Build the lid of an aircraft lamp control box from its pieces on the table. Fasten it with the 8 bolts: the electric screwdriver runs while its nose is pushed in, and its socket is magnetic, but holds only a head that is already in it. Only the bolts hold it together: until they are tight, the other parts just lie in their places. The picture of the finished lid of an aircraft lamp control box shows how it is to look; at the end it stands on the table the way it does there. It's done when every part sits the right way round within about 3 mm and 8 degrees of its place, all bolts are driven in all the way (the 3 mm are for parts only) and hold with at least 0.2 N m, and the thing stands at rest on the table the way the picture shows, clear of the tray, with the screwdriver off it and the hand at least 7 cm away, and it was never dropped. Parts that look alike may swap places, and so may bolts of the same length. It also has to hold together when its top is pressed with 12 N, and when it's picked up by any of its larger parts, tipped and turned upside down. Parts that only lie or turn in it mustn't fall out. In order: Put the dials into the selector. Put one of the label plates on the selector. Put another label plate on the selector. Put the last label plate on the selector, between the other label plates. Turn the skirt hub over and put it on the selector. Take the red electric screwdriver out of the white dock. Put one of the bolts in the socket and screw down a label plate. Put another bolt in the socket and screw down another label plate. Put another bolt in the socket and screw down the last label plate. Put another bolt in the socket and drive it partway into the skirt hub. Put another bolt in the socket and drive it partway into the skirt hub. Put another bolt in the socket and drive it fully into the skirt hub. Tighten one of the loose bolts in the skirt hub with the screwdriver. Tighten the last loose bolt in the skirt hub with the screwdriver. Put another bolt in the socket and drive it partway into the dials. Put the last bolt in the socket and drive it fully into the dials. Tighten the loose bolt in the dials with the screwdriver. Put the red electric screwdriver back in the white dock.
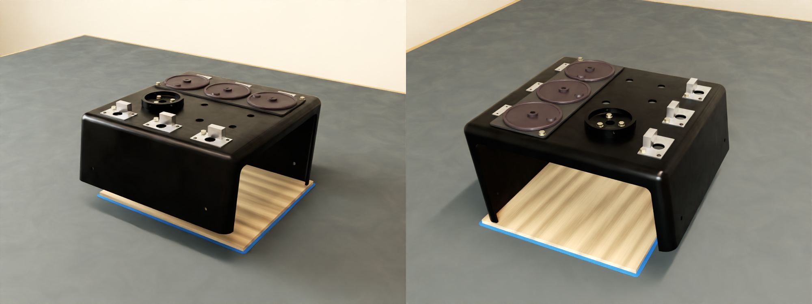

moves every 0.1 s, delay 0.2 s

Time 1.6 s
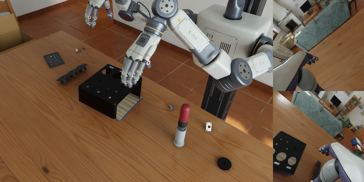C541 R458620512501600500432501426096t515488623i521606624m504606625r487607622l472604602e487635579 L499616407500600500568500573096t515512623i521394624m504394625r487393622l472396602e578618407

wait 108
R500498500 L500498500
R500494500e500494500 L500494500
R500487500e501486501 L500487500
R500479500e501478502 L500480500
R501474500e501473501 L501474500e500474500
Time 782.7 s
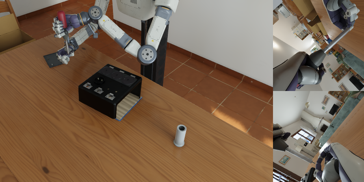C541 R409671516564483425424499436000t518540606i520551607m506545565r490542557l478541552e429680643 L400631504444506418580479444000t536439604i519466573m506465574r492472570l480473569e511661503

R484507512498487517500m500500502 L532500469501492500500
R484508510497484520500m500500502r500500502l500500502 L536502464501491499500l498486479
R485507508497482522500m500500502r500500502 L538503462501491499500m500492477r498486479
R486507507497481524500r500500502l500500502 L538503462500491500500
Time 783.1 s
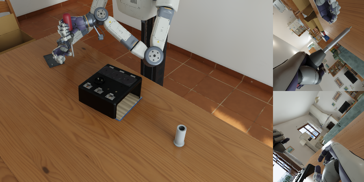C541 R403675521576494435435484426003t517534607i518560608m506544571r490541562l478540557e423677642 L411631493451506413585480451000t536439604i519466573m506465574r492472570l480473569e519661500

R487508507497481524500m500500502r500500502 L538504462500490500500
R488508507496481524500r500499502l501499502 L538503462501490500500
R488507507495481523500 L538503462501491499500
R488507506495481523500r500500501 L538504463501491500500
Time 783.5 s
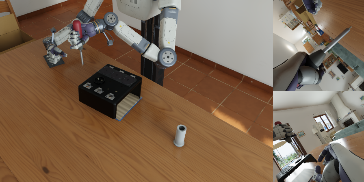C541 R398679525588518456465464414004t517533607i518560608m507543574r490541565l478540559e411671633 L427633477463506407590479462000t536439604i519466573m505465574r491472570l480473569e534661496

R488507506494480523500 L536505465501491500500
R488508507494480522500 L530507471501493500500
R488508507493480522500 L522509479500495499500
R489508507493480522500 L514510488500496499500
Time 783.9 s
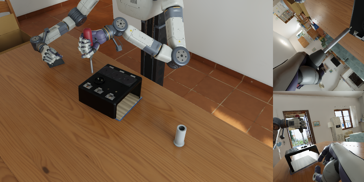C541 R393683529587545478503451413004t517533607i518560608m507543574r490540566l479539560e401663622 L443634462474506404594480473000t536439604i519466573m505465573r491472570l480473569e549659494

R489508507493479522500 L507509495
R489508508494479522500 L502507499501499500500
R490509508494479521500 L500504500
R490509509494478520500 L500502501
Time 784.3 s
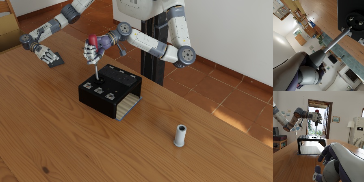C541 R387688532573568495542449424004t517533607i518560608m507543574r490540566l479539560e394653609 L448639457478506403595479478000t536439604i519466573m505465573r491472570l480473569e556658495

R489510509494477519500 L500500501
R489510509494476519500
R489510509494476519500
R489511509495476519500
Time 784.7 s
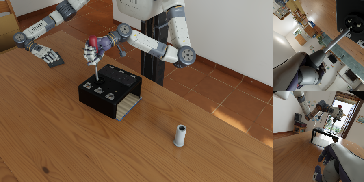C541 R382693536551586507575460447004t517533607i518560608m507543574r490540566l479539560e391643599 L448640457478506403595480478000t536439604i519466573m505465573r491472570l480473569e556659496

R488512510496476518500
R487513511497475518500 Li502491483
R486514513499475517500e497495500
R487514512500476516500
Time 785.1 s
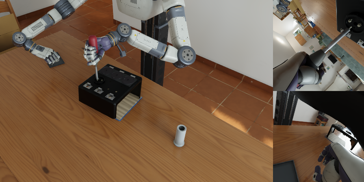C541 R376698540523596514596480479004t517533607i518560608m507543574r490540566l479539560e391638594 L448640457478506403595479478000t536439604i519466573m505465573r491472570l480473569e556659496

R488512511500478515500
R491510509500482512500
R494508507500488508500 Lm501492477
R496504505500493505500
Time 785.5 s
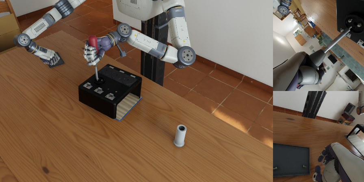C541 R369704545497599516599502511004t517533607i518560608m507543574r490540566l479539560e390637595 L448640457478506403595479478000t536439604i520466573m505465573r491472570l480473569e556659496

R498502502
Li501491483l497487479
R500500500500499500500
hold
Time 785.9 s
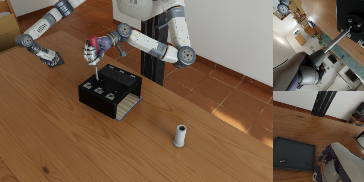C541 R367706547489598516598508520004t517533607i518560608m507543574r490540566l479539560e389638597 L448640457478506403595479478000t536439604i520466573m506465573r491472570l480473569e556659496

R500499500500500500500
hold
Ll498486479
hold
hold
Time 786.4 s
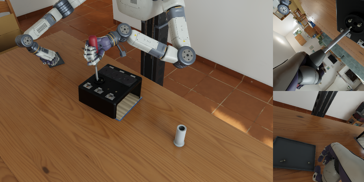C541 R367705546489598516598508521004t517533607i518560608m507543574r490540566l479539560e389638597 L448640457478506403595479478000t536439604i519466573m506465573r491472570l479473569e556659496

hold
hold
hold
hold
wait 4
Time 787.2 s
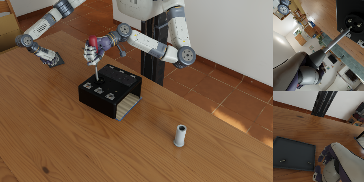C541 R367705546489598516598508521004t517533607i518560608m507543574r490540566l479539560e389638596 L448640457478506403595479478000t536439604i519466573m506465573r491472570l480473569e556659496

Lm500492477
hold
hold
hold
hold
Ll498486479
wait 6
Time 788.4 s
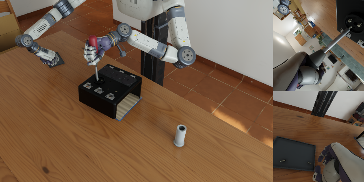C541 R367705546489598516598508521004t517533607i518560608m507543574r490540566l479539560e389638597 L448640457478506403595479478000t536439604i519466573m505465573r491472570l480473569e556659496

hold
L500499499
L501499497
L502499495
hold
L501500499
hold
